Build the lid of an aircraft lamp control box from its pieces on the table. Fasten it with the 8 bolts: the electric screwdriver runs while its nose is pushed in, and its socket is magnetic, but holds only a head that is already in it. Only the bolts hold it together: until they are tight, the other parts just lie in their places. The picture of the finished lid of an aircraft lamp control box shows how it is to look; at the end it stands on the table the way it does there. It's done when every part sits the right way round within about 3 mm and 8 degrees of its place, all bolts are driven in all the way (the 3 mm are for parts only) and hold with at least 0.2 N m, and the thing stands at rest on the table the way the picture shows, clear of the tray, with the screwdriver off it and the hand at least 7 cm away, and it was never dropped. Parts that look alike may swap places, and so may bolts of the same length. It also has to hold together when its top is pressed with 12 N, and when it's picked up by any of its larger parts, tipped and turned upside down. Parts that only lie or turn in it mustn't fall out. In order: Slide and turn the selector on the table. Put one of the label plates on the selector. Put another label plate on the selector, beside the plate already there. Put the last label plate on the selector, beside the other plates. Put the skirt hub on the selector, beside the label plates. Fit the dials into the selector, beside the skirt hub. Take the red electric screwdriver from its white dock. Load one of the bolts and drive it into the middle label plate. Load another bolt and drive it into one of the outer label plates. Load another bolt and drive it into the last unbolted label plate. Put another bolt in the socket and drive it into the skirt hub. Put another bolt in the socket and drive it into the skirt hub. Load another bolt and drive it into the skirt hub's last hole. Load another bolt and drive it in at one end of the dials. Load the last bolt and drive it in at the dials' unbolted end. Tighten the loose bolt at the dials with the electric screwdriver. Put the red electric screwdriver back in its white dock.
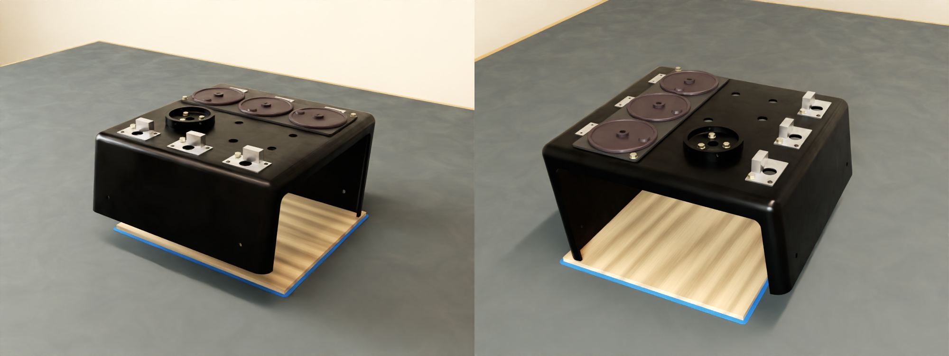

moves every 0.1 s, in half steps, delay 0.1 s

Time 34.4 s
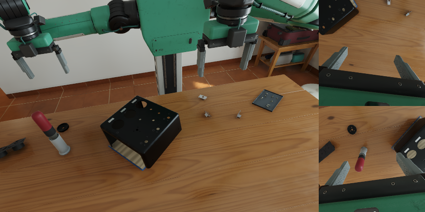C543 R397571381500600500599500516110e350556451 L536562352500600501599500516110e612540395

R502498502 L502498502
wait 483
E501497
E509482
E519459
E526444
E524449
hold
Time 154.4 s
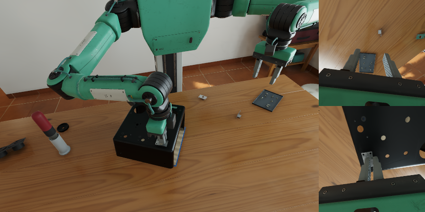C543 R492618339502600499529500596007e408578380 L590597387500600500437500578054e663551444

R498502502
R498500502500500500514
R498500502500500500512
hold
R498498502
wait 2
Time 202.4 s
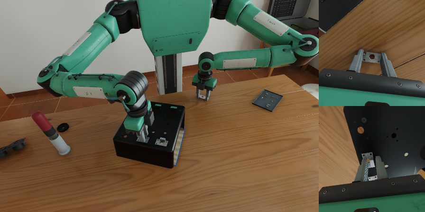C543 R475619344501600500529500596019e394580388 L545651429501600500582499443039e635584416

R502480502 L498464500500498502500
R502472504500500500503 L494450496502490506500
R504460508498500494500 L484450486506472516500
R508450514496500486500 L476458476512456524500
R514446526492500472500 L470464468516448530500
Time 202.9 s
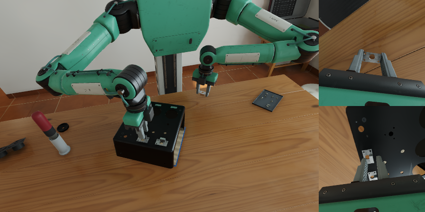C543 R476613344503600500529500596022e394579388 L543642428495600501587505450039e637580416

R522446536488500462500 L468468468518446530500
R526446542486500456500 L468468468522444530500
R528446542486500454500 L470468470524446528500
R528446542486500454500 L470470468528448528500
R528446542486500454500 L470470466530450526500
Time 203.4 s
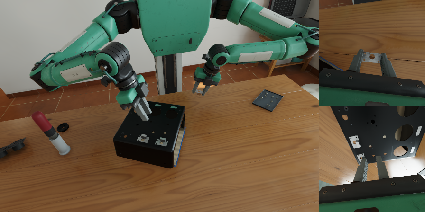C543 R481599353534593490529500596022e383579397 L536634419467594510594533499039e645581425

R528446542486498454500 L470470466534452524500
R526446542486498454500 L470468466538452524500e508508514
R524446542486500454500 L470468466540454524500
R520446540488500456500 L472466466542456524500
R518454534490498464500 L472466468544460522500
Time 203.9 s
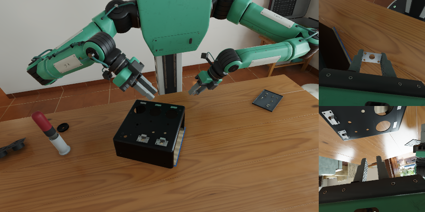C543 R488585363568570479529500596022e371581411 L528626410442579518575543551039e648584430

R514462526492498470500 L474466468546462522500
R510474518494500480500 L472466468548464522500
R506484514496500488500e490494516 L472464468552466520500
R504492508498500494500 L472464468554468521500
L472466468554470521500
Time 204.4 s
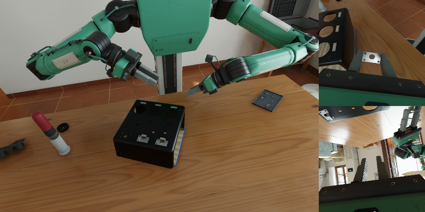C543 R491577369583551476528500596022e366580419 L520617401421557524544524587039e646589431

L474466468556474519500
L474464468558478519500
L476464466558482519500
L476462466560484519500
L476462466562488519500e470524484
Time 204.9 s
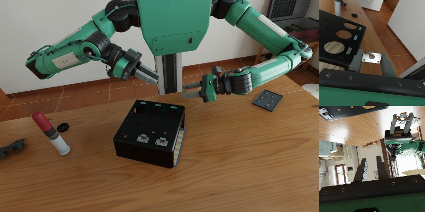C543 R491577369583550476528500596022e365580420 L513608392408529527522481596039e640596430

L474462466562490519500
L476462466560494517500
L478460466562498517500
L478462466562500517500
L480460466562504519500
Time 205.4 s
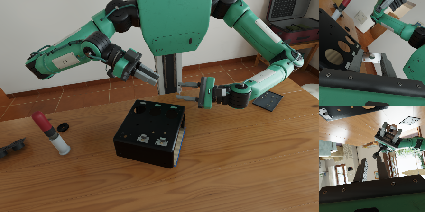C543 R490577369583550476528500596022e365580420 L507598382404499528523435573039e632603425

L480460466562506519500
L480462464562510517500
L478464464560514517500
L480464464558518519500
L482466468554518519500
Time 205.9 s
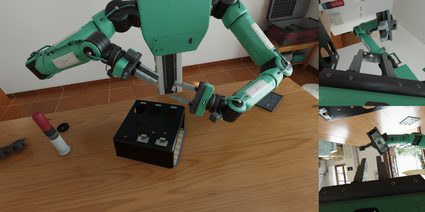C543 R491577369583550476528500596022e365580420 L502588372409469526538411525039e620609421

L486468474546518514500
L490476482534514510500
L496486490520508508500
L500494496
hold
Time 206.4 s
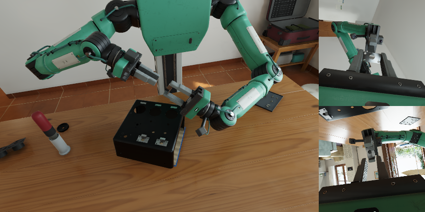C543 R490577369583550476528500596022e365580420 L498582365417449523549414487039e611612417

L502498504500500500500
L502498504
Le502492494
hold
hold
hold
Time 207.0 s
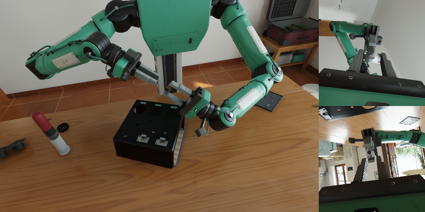C543 R490577369583550476528500596022e365580420 L498582365418448523550414486039e611611417

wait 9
R504498502
R508500502498502500500
R518506500498504502500
R528510498498504502500
R534514494498504502500
R538518492
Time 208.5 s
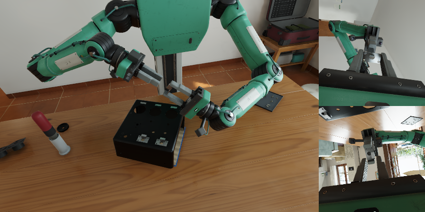C543 R494578369582550474530501595022e368582417 L498582365417448523550414486039e611611417

R534518494
R526514496
R516508498
R510504500
hold
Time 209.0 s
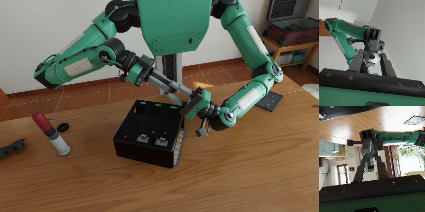C543 R501582367582551472531501595022e374588411 L498582365418448523550414486039e611611417

hold
hold
hold
R502498502500502500478
hold
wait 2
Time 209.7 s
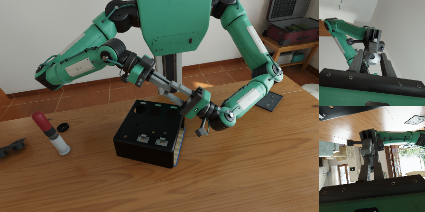C543 R501583367582551472532501595007e375589411 L498582365417448523550414486039e611611417

hold
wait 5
L502498504500500500515
hold
hold
hold
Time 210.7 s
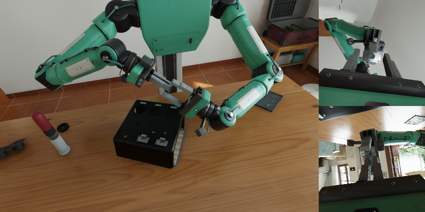C543 R501583367582551472532501595007e375589411 L498582365417448523550414486054e611611417

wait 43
R500498504 L504500500
R496496506 L508504500
R488492506 L520510498
R480488508500500504500 L532516496500500500514
R466504500504498514500 L546522492498500496500
R450528486510498530500 L556526491496500492500
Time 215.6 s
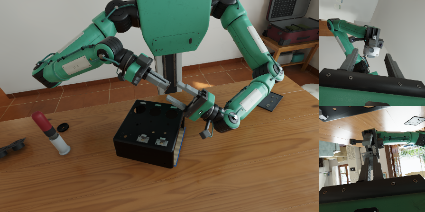C543 R498581368581552472532502595007e373587413 L503585364417449523549414486069e613611418

R442546473514500540500 L564524501492500478500
R440552469516500546500 L570520515486500460500
R440556471516500548500 L576514525482500448500
R438556471516500550500 L580514529481500442500
R436558471516500550500 L580512531481500440500
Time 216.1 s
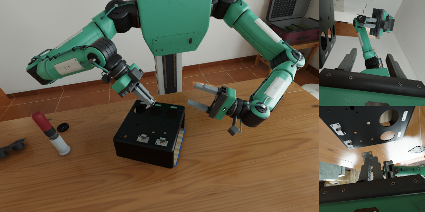C543 R482595360556581481531501595007e372580410 L520591366406479526521402496068e630599421

R438556471516500548500 L578510531481500440500
R438554469516500548500 L578510529479502440500
R438552469514500548500 L580508529479502438500
R444548473514500544500 L584508529481502438500e548394526
R454538480512500536500e526496470 L586506529481502440500
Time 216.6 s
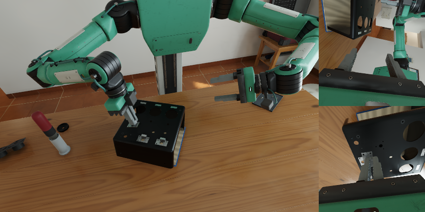C543 R466609352518598494530500595007e378578402 L540594373410536525467407514068e651572428

R464526484508500528500 L586508529481504440500
R476514490504500518500 L586508527481504438500
R486510496502500510500 L586510527481502438500
L586504529481502440500
L588502529483504440500
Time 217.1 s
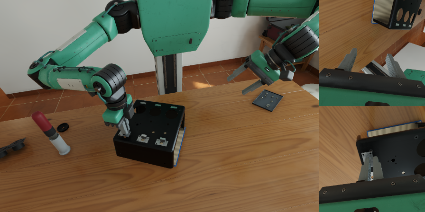C543 R459615349499600500530500595007e382578397 L563596380443580515424441528068e659550437

L592502527483504438500
L586502525485504440500
L578500521487504446500e502464512
L562498517488502458500
L540496512492502470500
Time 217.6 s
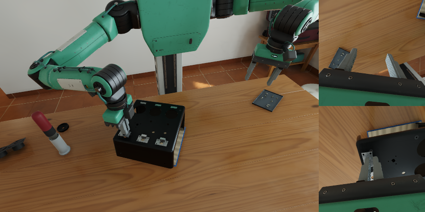C543 R459615349499600500530500595007e382578397 L585597386489599502407489535068e662539444

L520496508496502484500
L508498504
hold
hold
hold
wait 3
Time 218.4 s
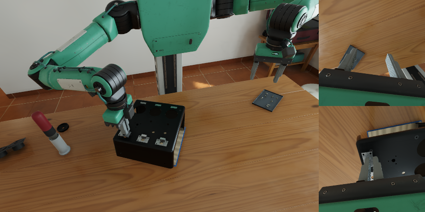C543 R459615349499600500530500595007e382578397 L589597387499600500407499536068e662537445

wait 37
R500500504
R500504504
R500510504
R500514502502498498500
R500514502
R500510500
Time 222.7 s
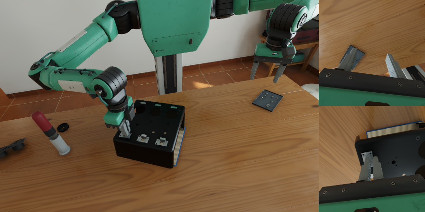C543 R459617349500600501529499596007e382579398 L589597387499600500407499536068e662537445

hold
R502502500
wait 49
R502502502
R504502502
hold
hold
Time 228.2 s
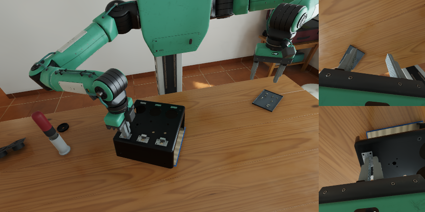C543 R459618349499600501529499596007e382579398 L589597387499600500407499536068e662537445

hold
R504502504
R502502504
R500502502
hold
R502502500
hold
R502504502
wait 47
R502502502
R502500500500500500515
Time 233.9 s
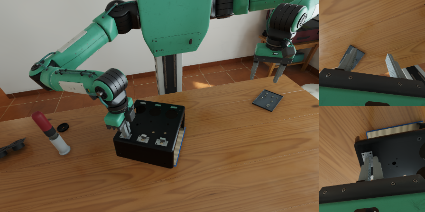C543 R459618349500600501529499596007e382580398 L589597387499600500407499536068e662537445

R502500500500500500512
hold
hold
hold
hold
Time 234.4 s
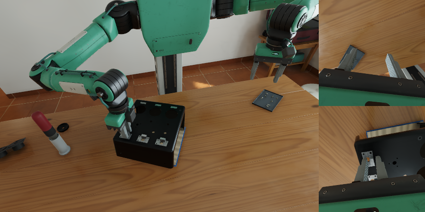C543 R460618349500600501529499596019e382580397 L589597387499600500407499536068e662537445

R500498502
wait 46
R500496502
R500492504
R500482504500500500540
R496468504500498500540
R486458508500492500535
R456466524500480498500
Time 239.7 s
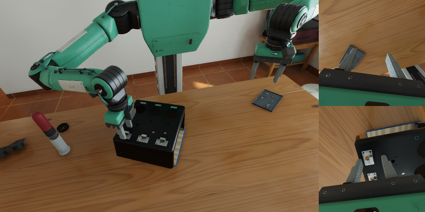C543 R459615349500600501529499596055e382578397 L589597387499600500407499536068e662537445

R424482539500470498500
R406494545500462498500
R406500545500460500500e429462581
R406506545500460500500
R406510545500460500500
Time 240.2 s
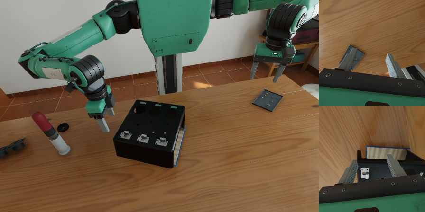C543 R441611358500600501502499600069e367571412 L589597387499600500407499536068e662537445

R406516547500460500500
R408518545500460500500
R406518545500460500500
R406516545500460498500
R406516545500460500500
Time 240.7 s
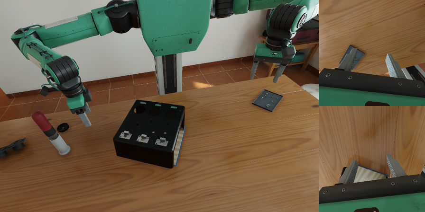C543 R416615369501600501467500594069e353558437 L589597387499600500407499536068e662537445

R406516543500460500500
R410520543500460500500
R412526543500462500500
R414534541500462500500
R416542539500464500500
